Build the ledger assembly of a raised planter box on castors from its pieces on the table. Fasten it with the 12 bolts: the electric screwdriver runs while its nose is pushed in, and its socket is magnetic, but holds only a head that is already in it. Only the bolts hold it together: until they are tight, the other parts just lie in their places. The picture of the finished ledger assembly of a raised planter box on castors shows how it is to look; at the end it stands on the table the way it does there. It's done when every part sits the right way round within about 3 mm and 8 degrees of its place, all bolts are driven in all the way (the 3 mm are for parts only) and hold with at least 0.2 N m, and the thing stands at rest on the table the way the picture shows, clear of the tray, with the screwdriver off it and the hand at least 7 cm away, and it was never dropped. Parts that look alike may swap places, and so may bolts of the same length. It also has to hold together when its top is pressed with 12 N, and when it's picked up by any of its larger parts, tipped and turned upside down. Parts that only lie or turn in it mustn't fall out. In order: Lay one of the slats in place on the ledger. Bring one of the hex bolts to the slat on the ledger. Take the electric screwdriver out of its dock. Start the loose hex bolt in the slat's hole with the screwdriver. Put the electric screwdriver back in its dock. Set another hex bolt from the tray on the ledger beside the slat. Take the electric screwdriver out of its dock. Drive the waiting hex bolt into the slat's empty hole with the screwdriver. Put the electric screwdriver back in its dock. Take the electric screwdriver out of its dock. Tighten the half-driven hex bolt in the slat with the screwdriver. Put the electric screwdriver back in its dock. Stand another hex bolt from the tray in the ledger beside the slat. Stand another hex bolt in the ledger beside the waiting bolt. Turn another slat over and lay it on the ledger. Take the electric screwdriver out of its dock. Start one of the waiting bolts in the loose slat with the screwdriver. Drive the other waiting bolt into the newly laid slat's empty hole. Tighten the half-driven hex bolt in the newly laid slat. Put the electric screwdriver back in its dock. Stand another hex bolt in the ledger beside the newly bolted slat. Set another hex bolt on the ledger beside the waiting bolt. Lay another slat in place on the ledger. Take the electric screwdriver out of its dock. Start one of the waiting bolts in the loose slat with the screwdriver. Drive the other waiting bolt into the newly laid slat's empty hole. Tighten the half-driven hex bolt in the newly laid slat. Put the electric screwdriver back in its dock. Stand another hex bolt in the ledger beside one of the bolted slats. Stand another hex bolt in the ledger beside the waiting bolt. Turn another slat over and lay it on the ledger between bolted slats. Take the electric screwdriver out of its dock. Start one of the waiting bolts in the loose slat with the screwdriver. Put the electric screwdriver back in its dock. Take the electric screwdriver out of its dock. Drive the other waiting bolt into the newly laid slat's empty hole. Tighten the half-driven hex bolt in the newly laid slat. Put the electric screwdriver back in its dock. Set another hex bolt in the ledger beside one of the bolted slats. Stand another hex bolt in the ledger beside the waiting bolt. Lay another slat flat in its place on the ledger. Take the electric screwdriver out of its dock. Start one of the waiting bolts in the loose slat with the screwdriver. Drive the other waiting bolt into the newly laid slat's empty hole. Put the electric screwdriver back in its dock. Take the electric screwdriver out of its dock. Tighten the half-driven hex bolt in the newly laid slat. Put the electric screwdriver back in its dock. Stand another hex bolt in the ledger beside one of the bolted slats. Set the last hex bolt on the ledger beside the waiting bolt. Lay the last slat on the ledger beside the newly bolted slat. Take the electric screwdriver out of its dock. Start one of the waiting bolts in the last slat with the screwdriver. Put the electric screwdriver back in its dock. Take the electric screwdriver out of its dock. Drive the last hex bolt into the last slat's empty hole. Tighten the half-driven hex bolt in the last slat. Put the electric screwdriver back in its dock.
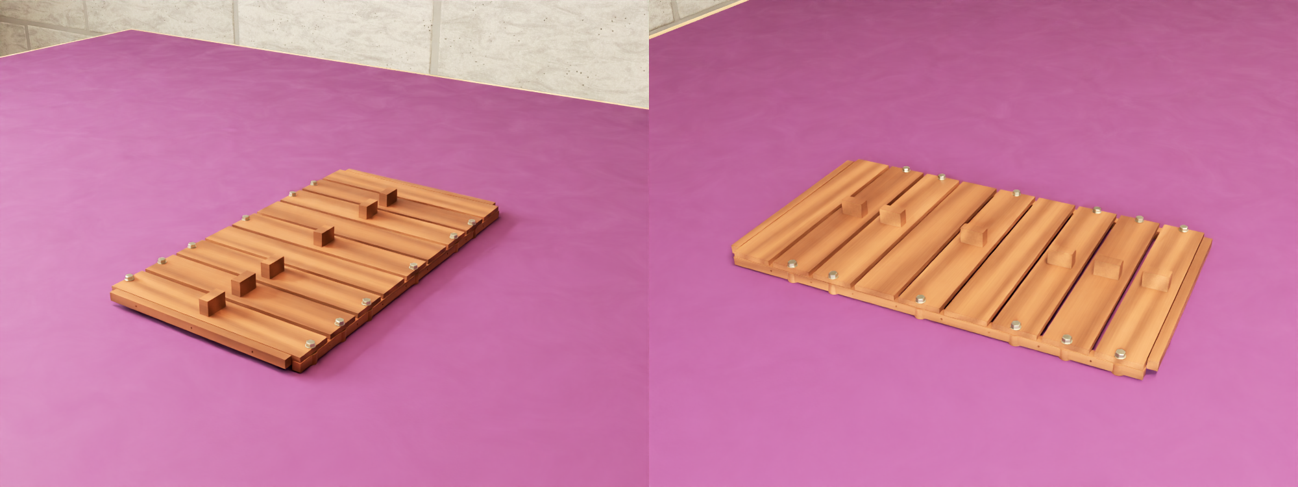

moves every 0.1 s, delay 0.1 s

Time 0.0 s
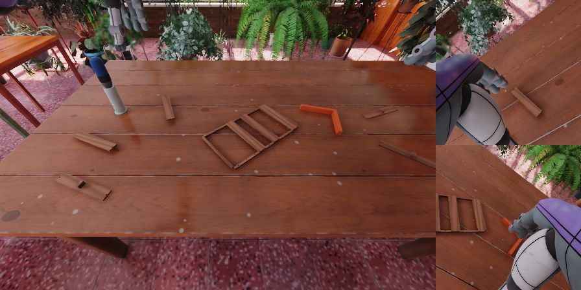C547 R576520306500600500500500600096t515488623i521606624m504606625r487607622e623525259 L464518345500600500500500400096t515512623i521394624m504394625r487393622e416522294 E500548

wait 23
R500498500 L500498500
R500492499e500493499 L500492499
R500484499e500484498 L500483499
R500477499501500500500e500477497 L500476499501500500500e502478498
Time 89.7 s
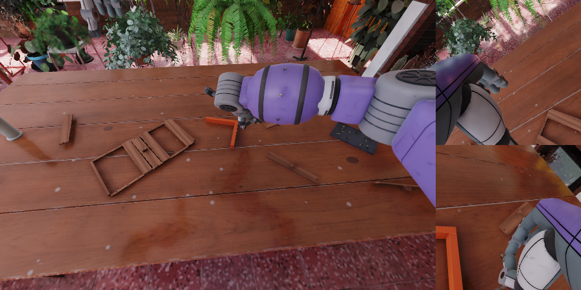C550 R529597361504600504573494568000t518541605i519553607m507545562r490543556e576536307 L454517345500600500509500400096t515512623i521394624m504394625r487393622e414521289 E495550

B500539500
Rt501504498 B500540500
B500541500
B500541500
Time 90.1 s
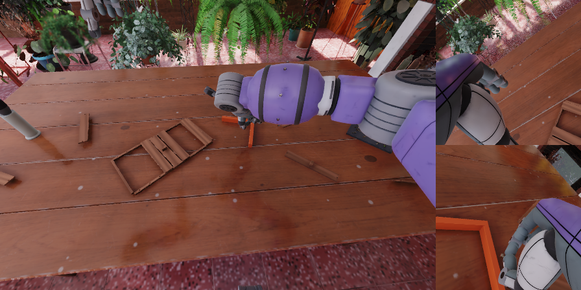C550 R529597361504600504573494568000t518541605i519553607m507545562r490543556e574536306 L454517345500600500509500400096t515512623i521394624m504394625r487393622e412521289 E495550

B500541500
B500541500
B500540500
B500540500
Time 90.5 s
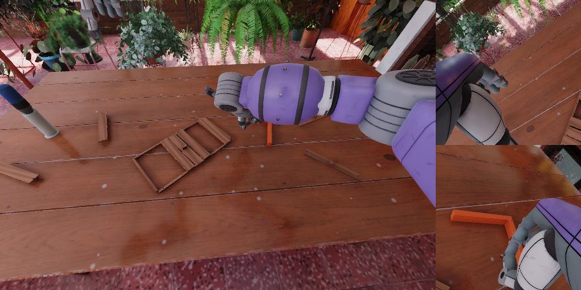C550 R529597361504600504573494568000t518541605i519553607m507545562r490543556e576536307 L454517345500600500509500400096t515512623i521394624m504394625r487393622e415521289 E495550

B501539500
B501538500
B500536500
B500535500
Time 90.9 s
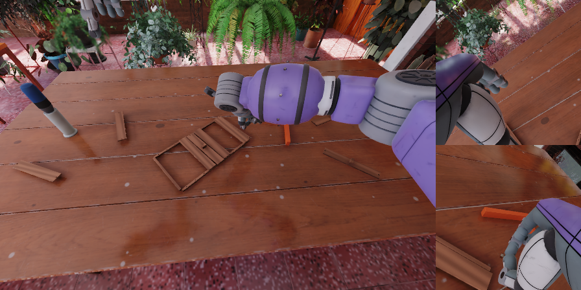C550 R529597361504600504573494568000t518541605i519553607m507545562r490543556e576536307 L454517345500600500509500400096t515512623i521394624m504394625r487393622e415521289 E495550

B500535500
B500534500
B500531500
B500529500
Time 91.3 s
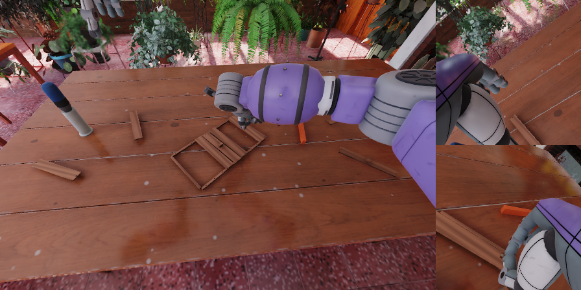C550 R529597361504600504573494568000t518541605i519553607m507545562r490543556e574536306 L454517345500600500509500400096t515512623i521394624m504394625r487393622e413521289 E495550

B500527500
B500525500
B500523500
B500521500
